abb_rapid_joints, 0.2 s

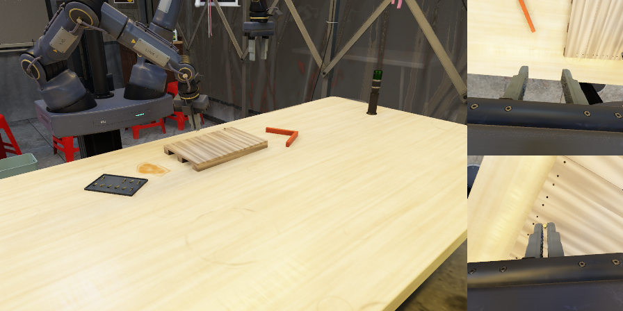R joints -24 67 23 85 -27 45 -65, 381 177 83, -18 26 -95, 83 56 0, 6. L joints 4 12 -25 87 -13 73 -26, 399 451 302, 0 0 -100, 1 -100 0, 48. Torso joints 516. Base. Camera 1380 -455 477, -72 57 -40, 63 78 0
T_ROB_R: MoveAbsJ [-24.5,67.0,22.8,84.8,-26.9,44.9,-64.7], vmax, fine, tool0;
T_ROB_R: g_MoveTo 6.1;
T_ROB_L: MoveAbsJ [4.2,11.7,-25.3,86.7,-13.0,73.0,-25.5], vmax, fine, tool0;
T_ROB_L: g_MoveTo 47.6;
Set_torso [516.0];
Set_base [0.0,0.0,0.0];

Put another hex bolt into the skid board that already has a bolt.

T_ROB_R: MoveAbsJ [-22.8,73.3,28.5,78.5,-23.2,43.8,-68.0], vmax, fine, tool0;
T_ROB_R: g_MoveTo 0.0;
Set_base [0.1,0.0,0.0];
